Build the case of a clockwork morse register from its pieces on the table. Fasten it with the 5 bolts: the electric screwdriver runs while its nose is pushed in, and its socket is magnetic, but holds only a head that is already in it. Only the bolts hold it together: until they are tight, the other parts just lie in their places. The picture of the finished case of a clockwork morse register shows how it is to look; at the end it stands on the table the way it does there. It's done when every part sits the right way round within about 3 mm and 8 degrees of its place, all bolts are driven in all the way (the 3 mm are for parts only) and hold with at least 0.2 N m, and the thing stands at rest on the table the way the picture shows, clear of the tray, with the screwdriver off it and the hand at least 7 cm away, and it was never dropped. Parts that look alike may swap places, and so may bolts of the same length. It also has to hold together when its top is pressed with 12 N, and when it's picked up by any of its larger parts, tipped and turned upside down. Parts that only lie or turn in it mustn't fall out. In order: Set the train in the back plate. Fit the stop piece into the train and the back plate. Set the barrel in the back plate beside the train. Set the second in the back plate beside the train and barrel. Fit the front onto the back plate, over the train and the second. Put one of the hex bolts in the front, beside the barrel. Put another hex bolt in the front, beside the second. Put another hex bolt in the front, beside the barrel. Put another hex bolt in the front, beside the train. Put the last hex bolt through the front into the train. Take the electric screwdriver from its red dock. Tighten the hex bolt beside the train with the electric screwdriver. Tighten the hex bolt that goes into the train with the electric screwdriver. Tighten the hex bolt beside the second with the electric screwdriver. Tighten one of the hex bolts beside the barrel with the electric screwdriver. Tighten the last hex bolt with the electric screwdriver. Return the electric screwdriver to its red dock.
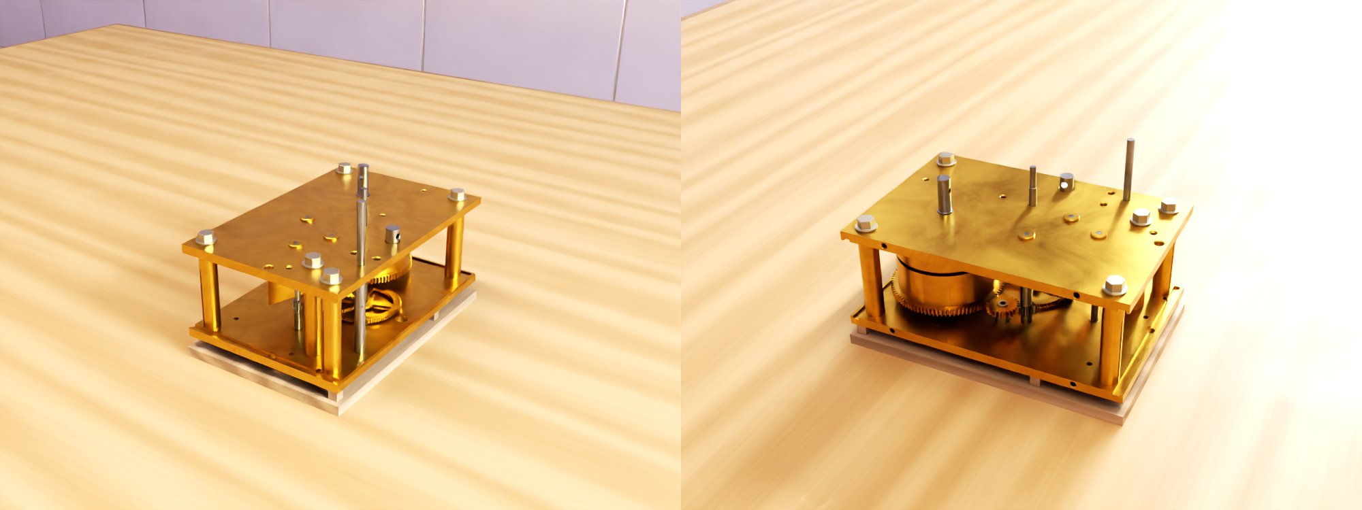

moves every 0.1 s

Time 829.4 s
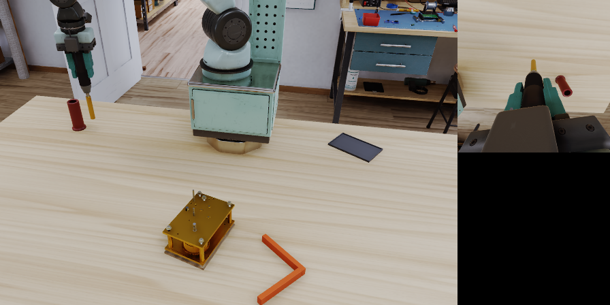C534 R396620515500600501400500494033e457509521

R535501462
R535499462
R536499463
R536499463
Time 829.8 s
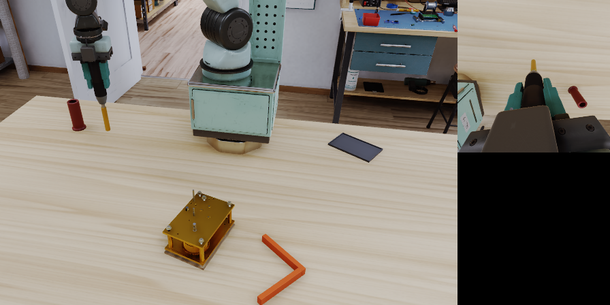C534 R412621498500600501400500494033e466505517

R536499464
R536498465
R536498465
R537499466
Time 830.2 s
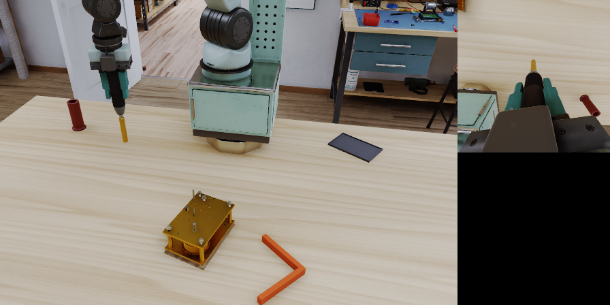C534 R428620482500600501400500494033e475503514

R537499467
R537500466
R537501466
R538501467
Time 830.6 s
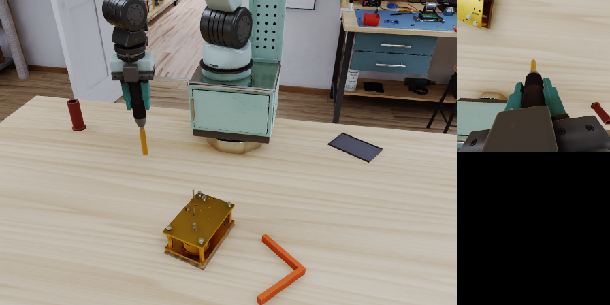C534 R445621467500600501400500494033e480503511

R538501468
R539500466
R538499466e514503484
R538500468
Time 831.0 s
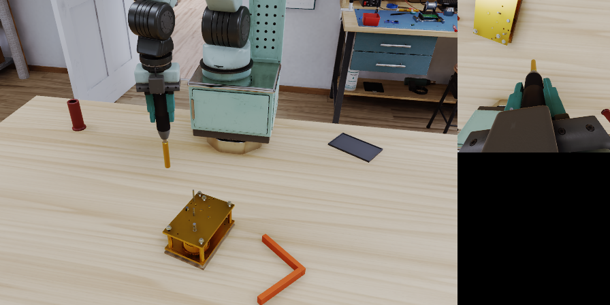C534 R462621453500600501400500494033e486504505

R539501469
R538501470
R535504474
R527509481
